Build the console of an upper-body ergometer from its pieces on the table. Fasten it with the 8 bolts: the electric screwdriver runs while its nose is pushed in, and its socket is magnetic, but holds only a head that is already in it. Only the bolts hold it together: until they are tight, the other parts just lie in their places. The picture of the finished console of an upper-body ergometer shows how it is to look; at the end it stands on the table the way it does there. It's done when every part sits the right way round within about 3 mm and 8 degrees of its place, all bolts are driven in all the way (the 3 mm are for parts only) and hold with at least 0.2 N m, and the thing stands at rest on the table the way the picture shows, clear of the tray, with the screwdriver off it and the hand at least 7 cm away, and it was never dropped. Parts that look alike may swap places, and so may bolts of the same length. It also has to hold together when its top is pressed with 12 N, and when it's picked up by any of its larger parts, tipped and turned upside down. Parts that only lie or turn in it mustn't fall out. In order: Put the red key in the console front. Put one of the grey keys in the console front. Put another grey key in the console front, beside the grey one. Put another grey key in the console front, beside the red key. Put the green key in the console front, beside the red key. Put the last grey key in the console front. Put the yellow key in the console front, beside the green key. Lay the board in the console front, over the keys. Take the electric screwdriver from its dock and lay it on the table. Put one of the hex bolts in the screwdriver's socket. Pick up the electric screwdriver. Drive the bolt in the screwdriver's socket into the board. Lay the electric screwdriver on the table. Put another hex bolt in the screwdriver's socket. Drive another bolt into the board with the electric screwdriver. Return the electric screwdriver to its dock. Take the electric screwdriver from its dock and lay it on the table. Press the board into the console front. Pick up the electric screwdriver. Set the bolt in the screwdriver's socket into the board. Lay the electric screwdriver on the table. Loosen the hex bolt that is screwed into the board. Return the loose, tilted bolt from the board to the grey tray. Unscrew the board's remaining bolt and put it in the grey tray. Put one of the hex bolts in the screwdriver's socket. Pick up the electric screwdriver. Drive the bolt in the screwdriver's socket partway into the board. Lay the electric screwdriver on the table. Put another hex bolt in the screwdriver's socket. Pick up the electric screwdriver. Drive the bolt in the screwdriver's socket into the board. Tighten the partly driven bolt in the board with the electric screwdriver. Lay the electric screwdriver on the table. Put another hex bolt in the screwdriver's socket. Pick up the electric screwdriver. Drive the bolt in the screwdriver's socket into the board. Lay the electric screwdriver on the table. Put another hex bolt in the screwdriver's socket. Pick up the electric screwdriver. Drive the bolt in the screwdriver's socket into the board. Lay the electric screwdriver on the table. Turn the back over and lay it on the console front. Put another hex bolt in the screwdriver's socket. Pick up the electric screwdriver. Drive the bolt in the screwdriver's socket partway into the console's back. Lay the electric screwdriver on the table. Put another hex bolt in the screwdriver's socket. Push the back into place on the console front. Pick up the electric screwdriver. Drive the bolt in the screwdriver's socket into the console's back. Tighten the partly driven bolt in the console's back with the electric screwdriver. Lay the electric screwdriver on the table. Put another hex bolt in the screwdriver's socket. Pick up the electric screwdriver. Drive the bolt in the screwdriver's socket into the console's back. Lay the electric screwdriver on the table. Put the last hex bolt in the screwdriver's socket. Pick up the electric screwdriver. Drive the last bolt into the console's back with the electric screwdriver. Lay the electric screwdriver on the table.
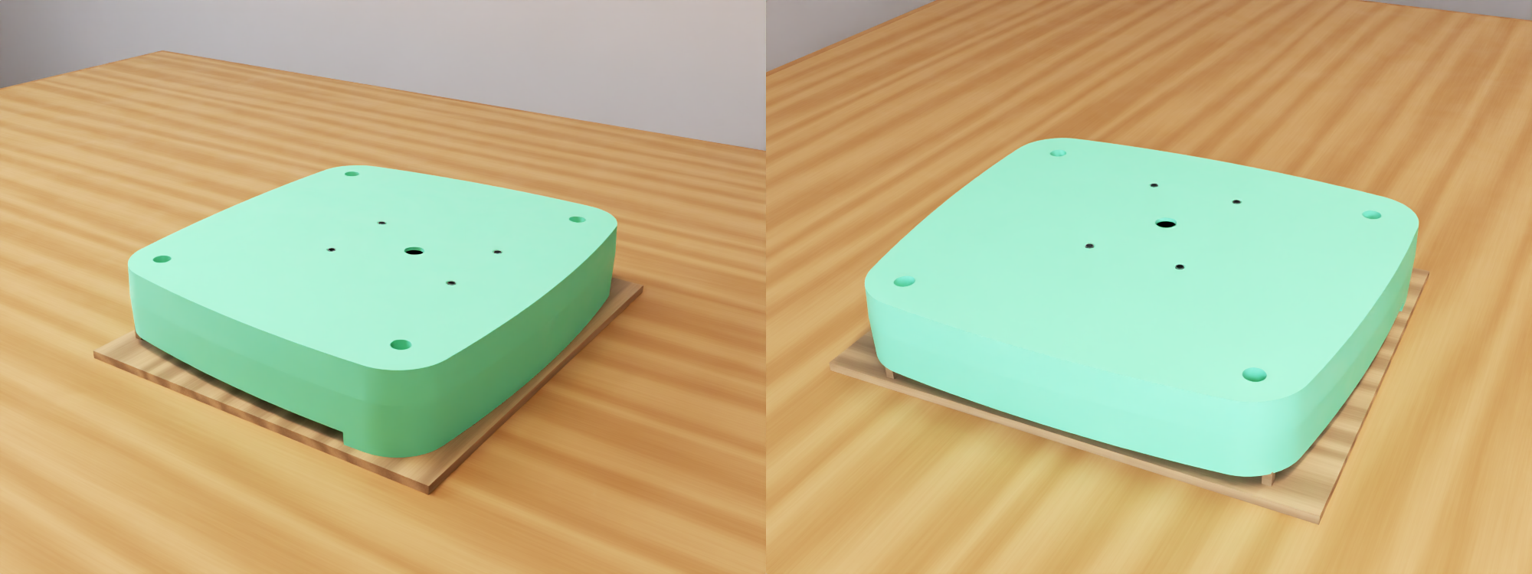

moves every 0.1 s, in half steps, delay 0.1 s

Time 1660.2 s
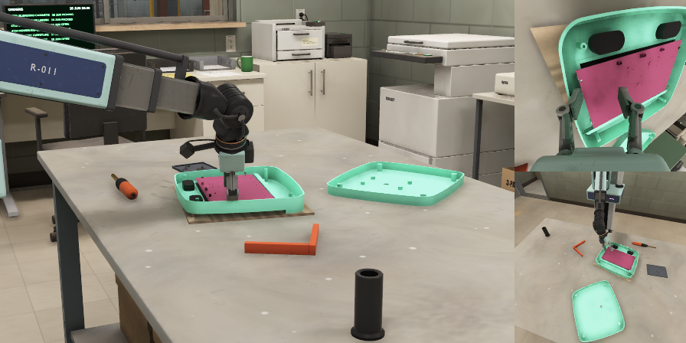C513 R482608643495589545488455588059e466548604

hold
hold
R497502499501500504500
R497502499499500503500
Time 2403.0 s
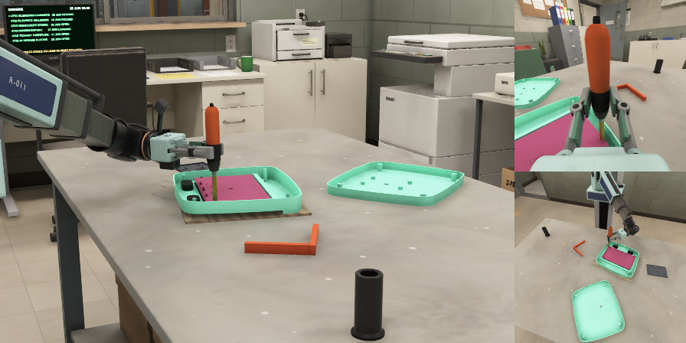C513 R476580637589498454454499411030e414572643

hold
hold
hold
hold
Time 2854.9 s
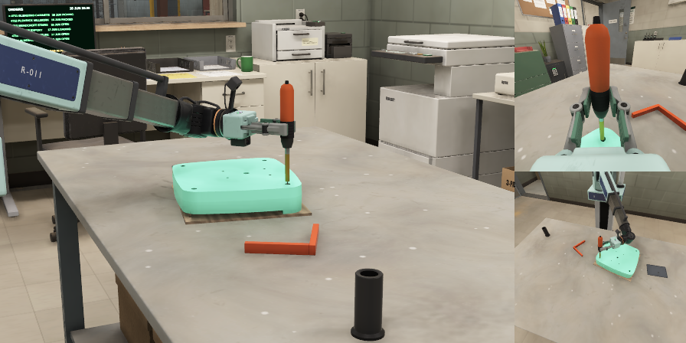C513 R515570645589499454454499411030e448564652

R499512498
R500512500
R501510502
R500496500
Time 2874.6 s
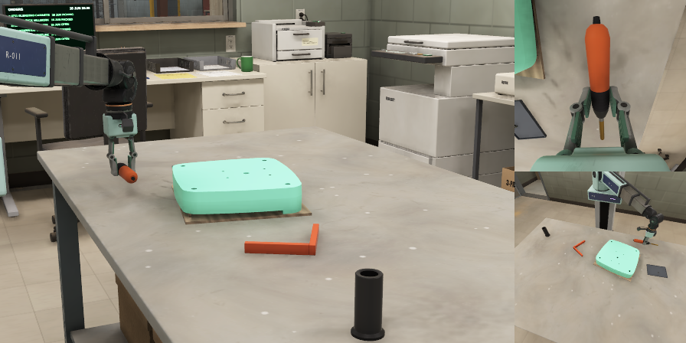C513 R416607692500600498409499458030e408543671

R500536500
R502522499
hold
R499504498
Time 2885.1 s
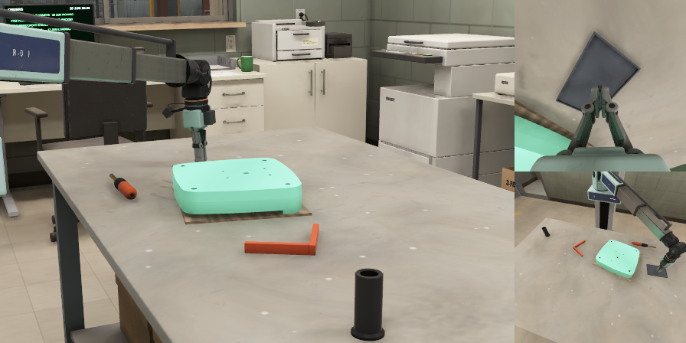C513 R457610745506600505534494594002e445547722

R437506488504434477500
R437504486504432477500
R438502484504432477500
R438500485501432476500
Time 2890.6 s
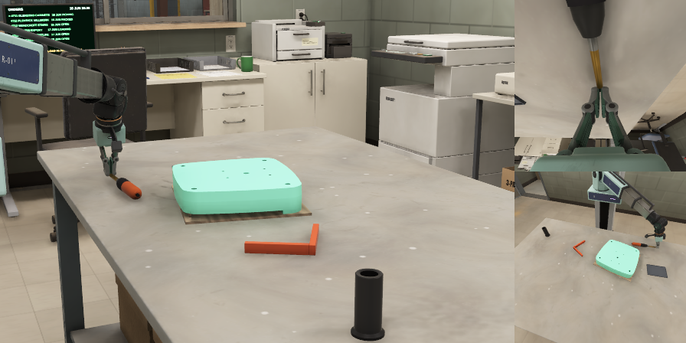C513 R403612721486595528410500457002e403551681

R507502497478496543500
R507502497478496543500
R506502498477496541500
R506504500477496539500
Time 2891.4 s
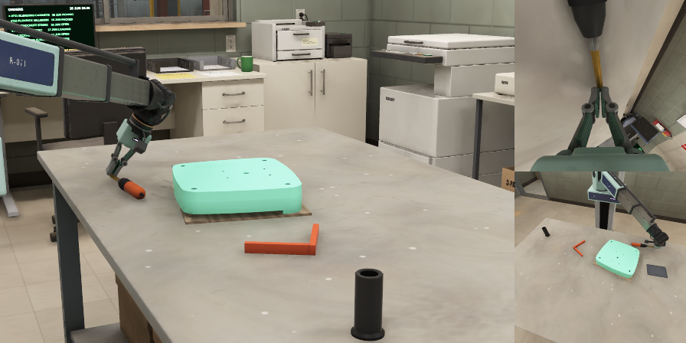C513 R403613720442581502425447460002e428558696

R499500496499500477500
R497498497507502463500
R496498495512502459500
R496498495516500457500
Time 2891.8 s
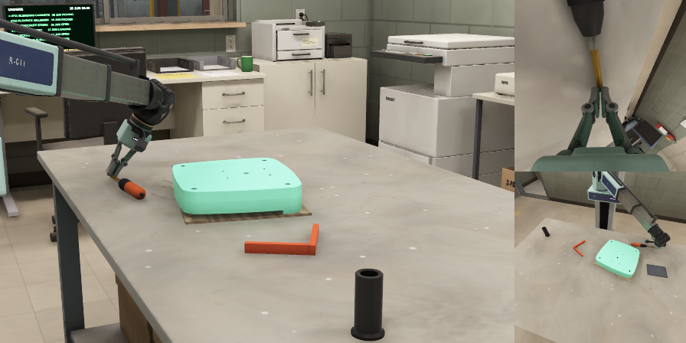C513 R404614719448585500421452462002e425557697

R495498498517500457500
R494498502517500461500
R493498505514500469500
hold
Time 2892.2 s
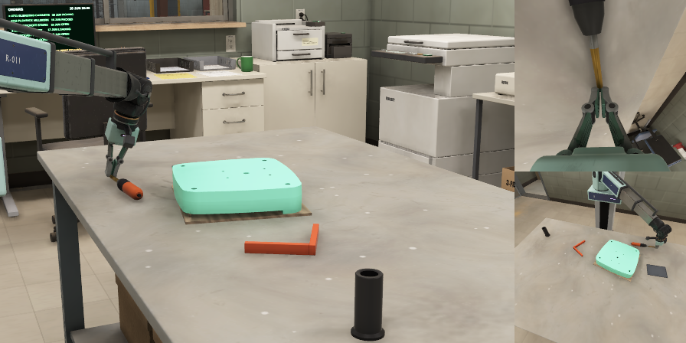C513 R403613719467594508413473459002e412552691

hold
hold
R499500503
hold
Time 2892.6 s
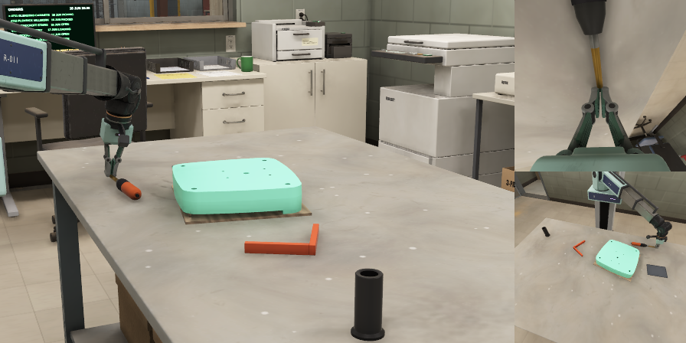C513 R403613720477597512411484458002e408551690

R499500503
hold
hold
hold
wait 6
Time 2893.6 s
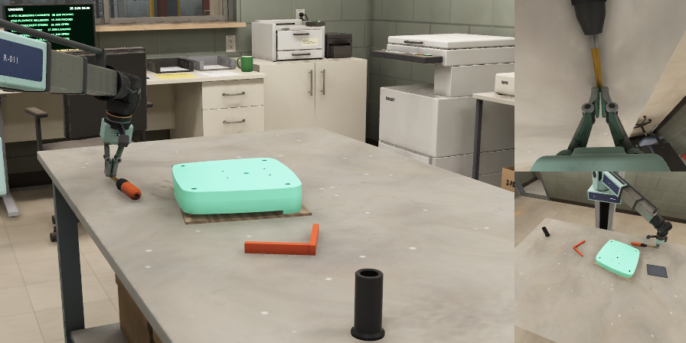C513 R403613720477597512411484458002e408551690

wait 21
R500500500500500500514
R500500500500500500505
hold
hold
R500500500
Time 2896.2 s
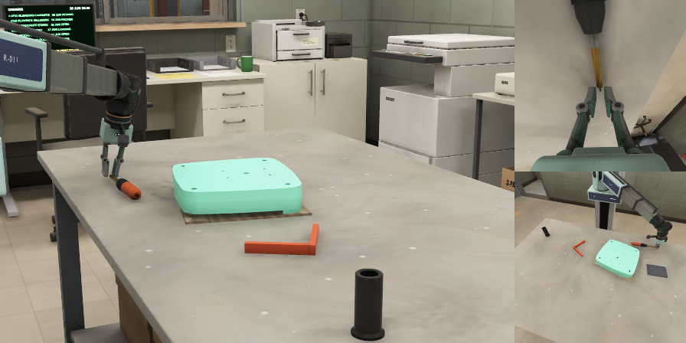C513 R403613720477597512411484458009e408551690

hold
hold
R499490503
R499472503500500500510
R505462490499498496500
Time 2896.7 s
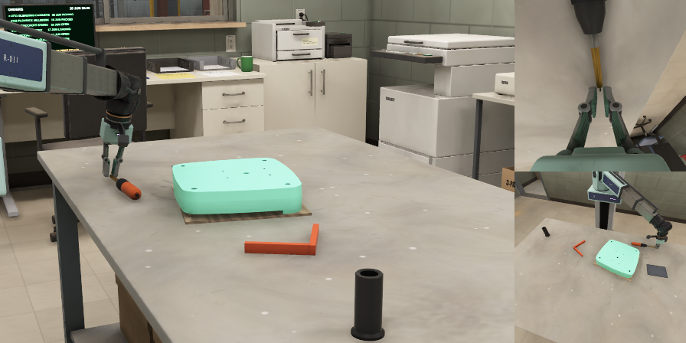C513 R403613720477597512411484458011e408550690

R515464466496498491522
R530478435492496486500
R545490405488494481508
R553496389485492478500
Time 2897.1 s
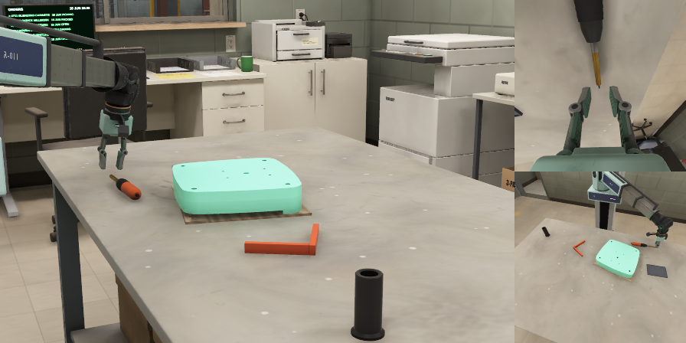C513 R405607715481598510411487457033e408545686

R554500385484492476500
R547500400488494479504
R536500422489496483500
R523500450
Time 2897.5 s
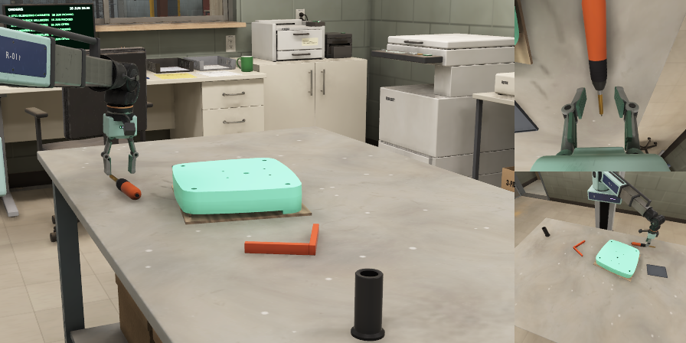C513 R414607696494600502411495454048e409543672

R512500476496498495500
hold
hold
hold
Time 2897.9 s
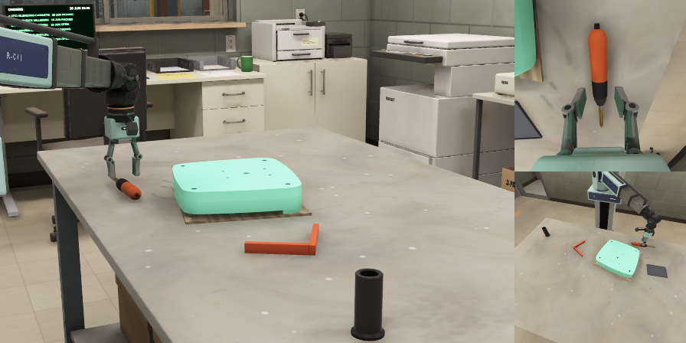C513 R418607690498600499412498453048e409543668

hold
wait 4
R500504500
R498512501
R498524501499500498500
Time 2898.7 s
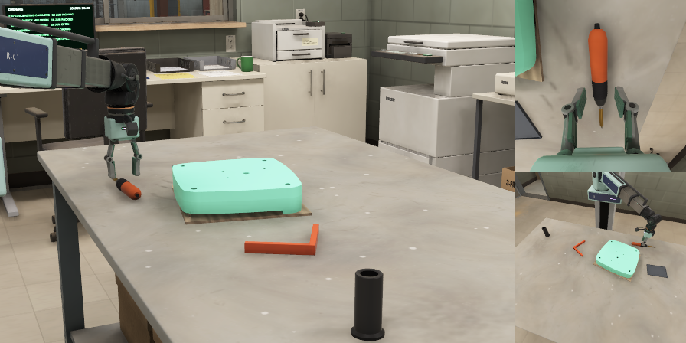C513 R418607690498600499412498453048e409543668

R498534501
R501538502
R501536502
R500528500
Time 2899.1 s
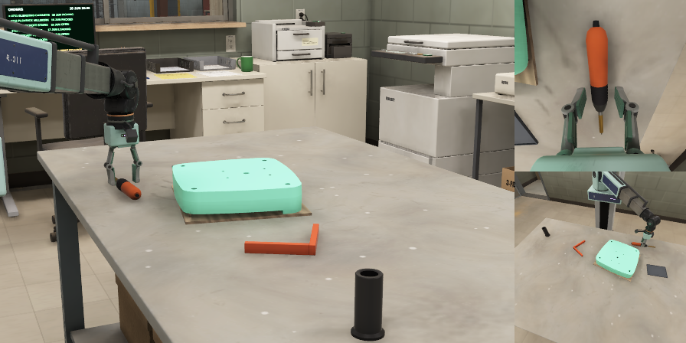C513 R417611690499600498412498453048e409547668

hold
R499506498
hold
R500500500500500500460
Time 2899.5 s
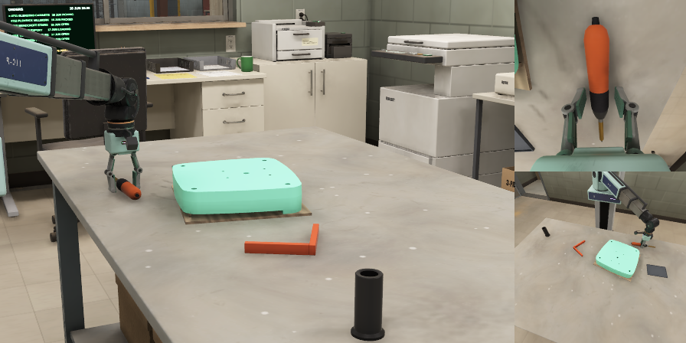C513 R417615690499600498412499453048e409550669

R500500500500500500460
R500500500500500500460
hold
R500500500500500500490
R500500500499500503490
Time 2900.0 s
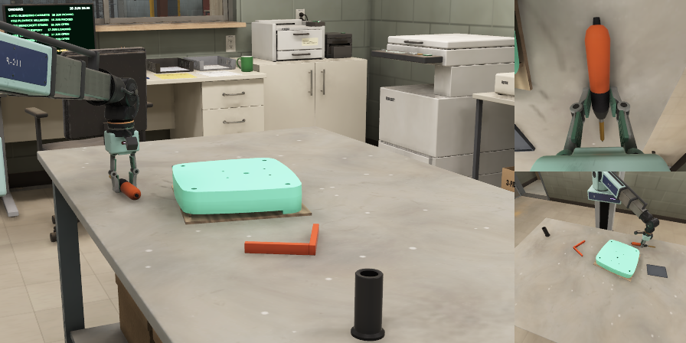C513 R418615690500600499412499453029e409550668

R500500500501500502490
hold
R500500500500500500500
hold
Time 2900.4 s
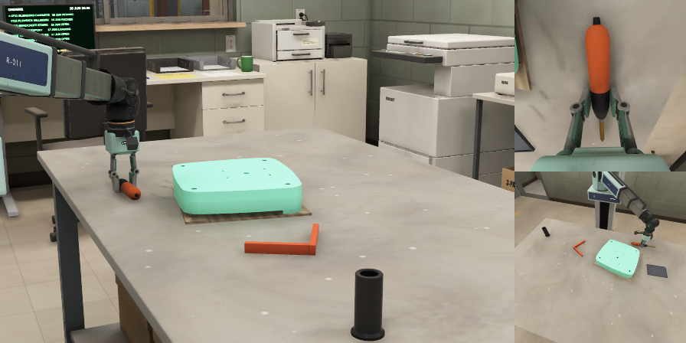C513 R417615690499600498412498453029e409550669

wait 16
R500492500
R500476500
R504456499499500496500
R506434498494496491500
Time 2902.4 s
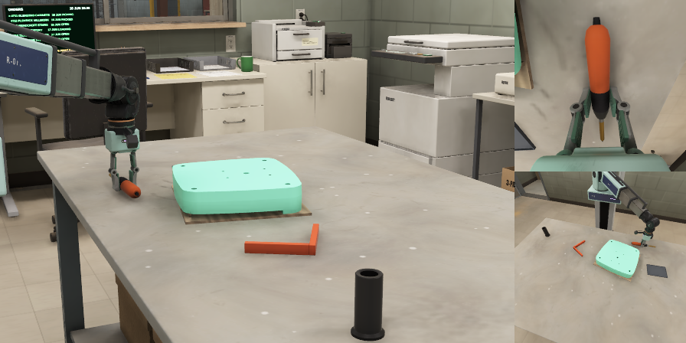C513 R418613690499600498412498453029e409549669

R516428498485492482500
R528428500474486472500
R539434502466480462500
R544436502463478454500
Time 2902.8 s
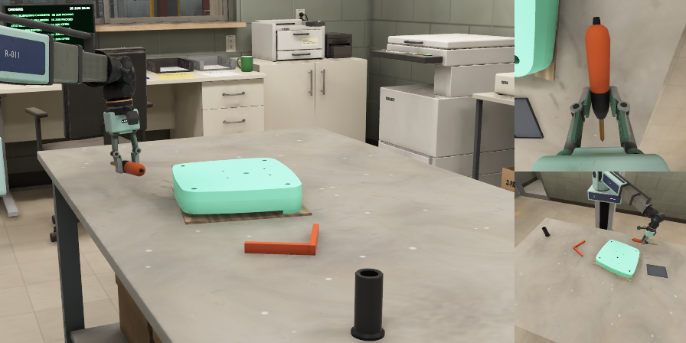C513 R421602690511599489415503448029e407540672

R546436501460476453500
R546436501460476451500
R548436501460476451500
R548436501460476451500
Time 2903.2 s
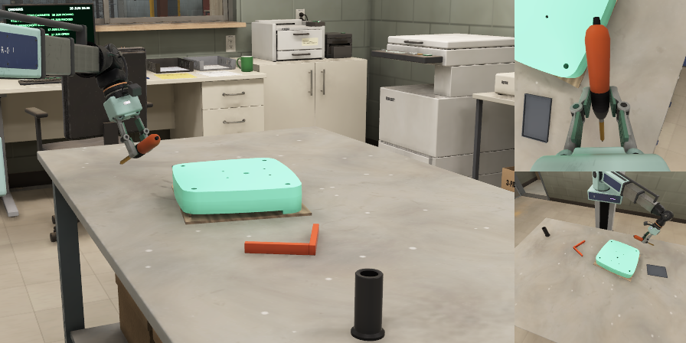C513 R430590690540587471426512434029e400536682

R548436501460476451500
R548436503457476450500
R546436503457476450500
R545436504460474451500
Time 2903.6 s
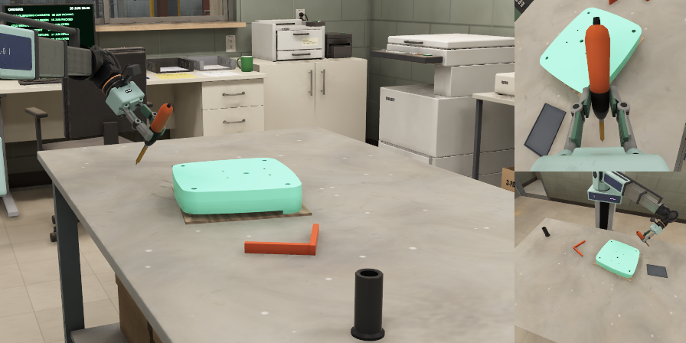C513 R439579690567563460440514421029e394538688

R544436502460474451500
R542436503460476451500
R542438503460476451500
R543438505460476453500
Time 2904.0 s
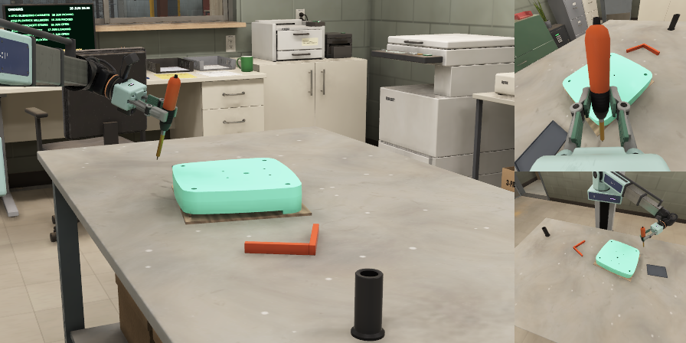C513 R447567691587530461456508410029e391544689

R536454503465478460500
R527482502475484469500
R516510502484490481500
R509528501
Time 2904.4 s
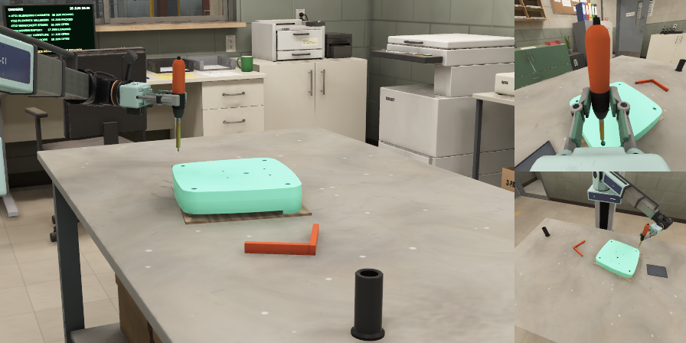C513 R453560692595505468468500405029e392552686

R504528500496498495500
hold
R499508498
hold
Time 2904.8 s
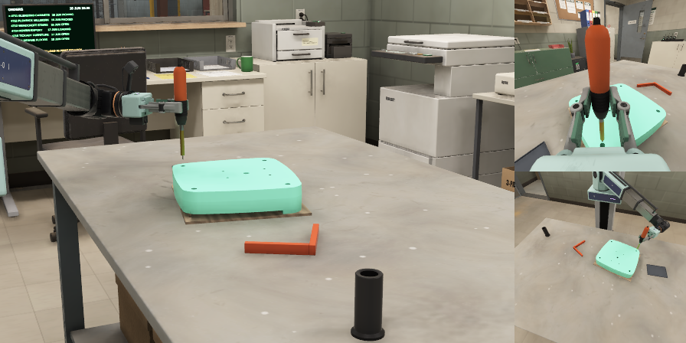C513 R454564692595499470470498405029e393559685

hold
hold
hold
hold
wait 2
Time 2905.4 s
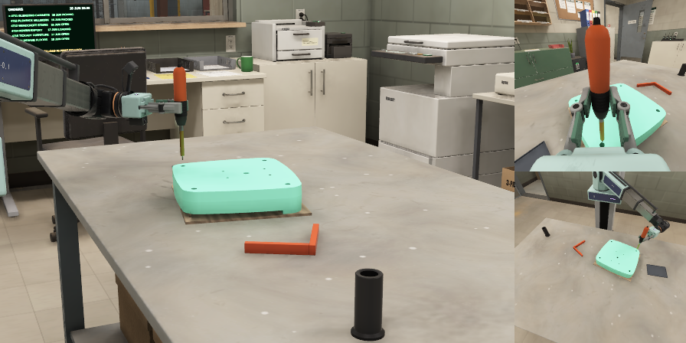C513 R454565692595499470470498405029e392559685

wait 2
R500502500
R501508502
R501510502
R500512500
R500512500
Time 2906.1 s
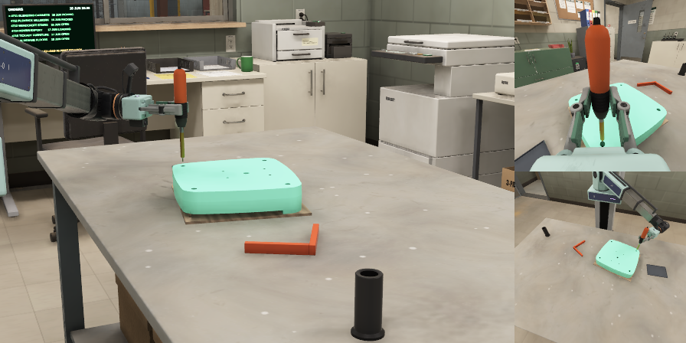C513 R454566692595499470470498405029e393560686

R498512501
R498512501
R498512501
R499512498
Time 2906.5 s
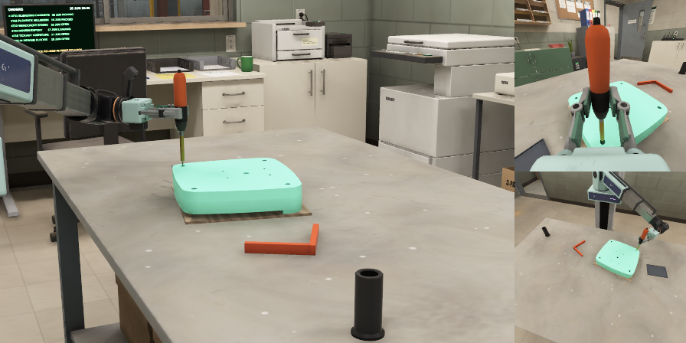C513 R454568692595499470470498405029e392562686

R500512500
R499512498
R500512500
R500512500
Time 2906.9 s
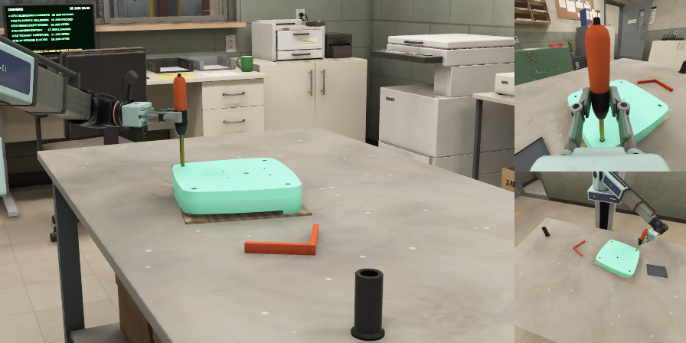C513 R454571692595499470470498405029e392564686

R500512500
R500510500
R500508500
R500506500
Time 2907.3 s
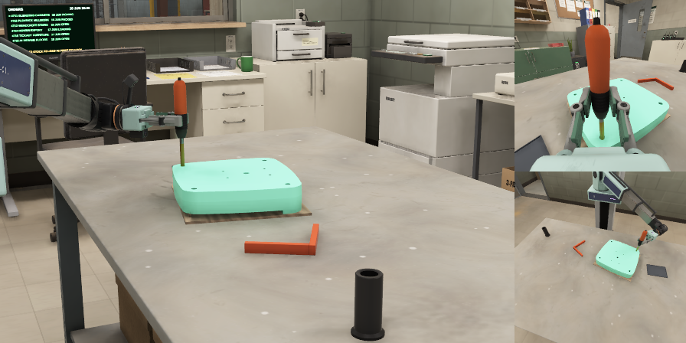C513 R454573692595499470470498405029e392566686

R500506500
R500506500
hold
R499504498
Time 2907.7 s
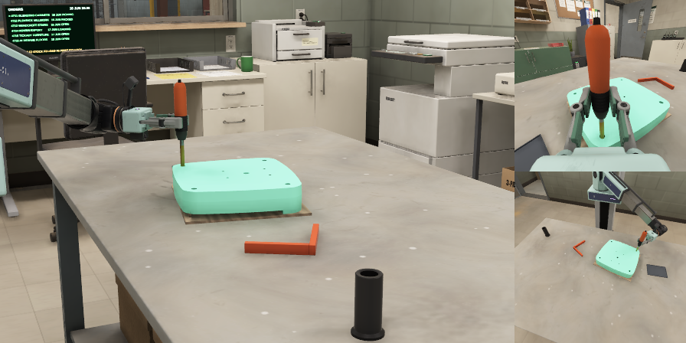C513 R454574692595499470470498405029e392567686

R499504498
R499506498
R500504500
R500502500
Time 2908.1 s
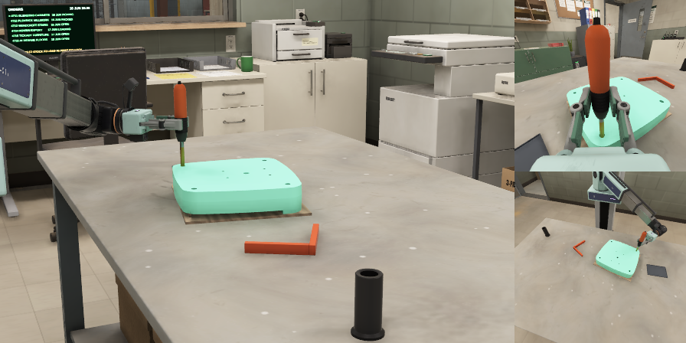C513 R454575692595499470470498405029e392568686

hold
hold
R500500500
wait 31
R500502500
R498504501
hold
hold
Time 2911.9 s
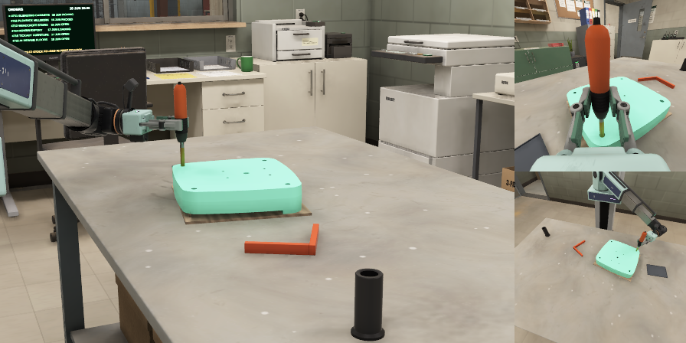C513 R454575692595499470470498405029e392568686

R500504500
R500506500
hold
hold
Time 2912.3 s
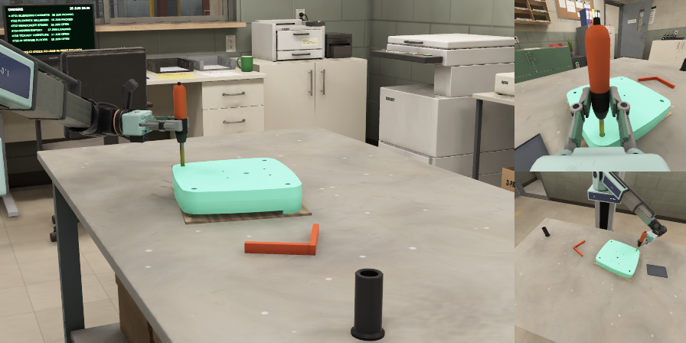C513 R453575692595498470470498405029e392569686

hold
hold
hold
R500504500
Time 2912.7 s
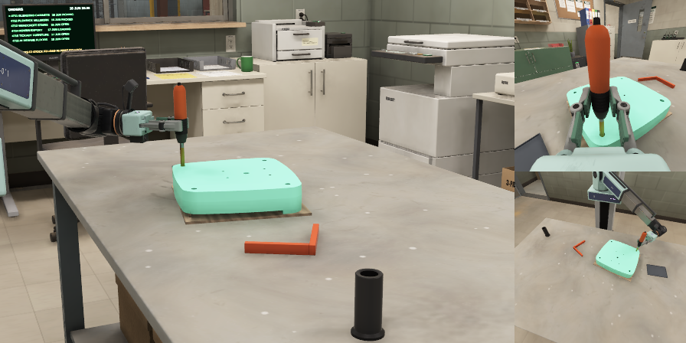C513 R453575692595498470470498405029e392569686

R500506500
hold
hold
hold
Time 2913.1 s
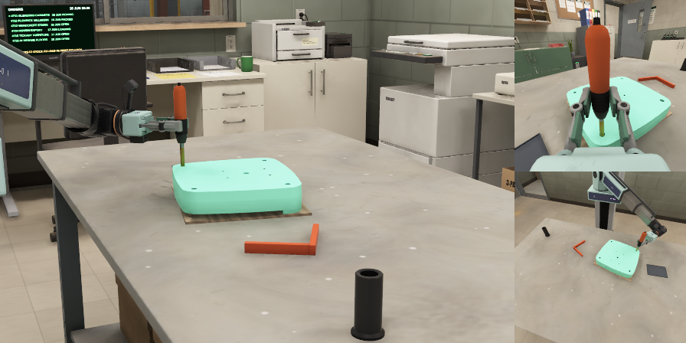C513 R453575692595498470470498405029e392569686

hold
hold
hold
hold
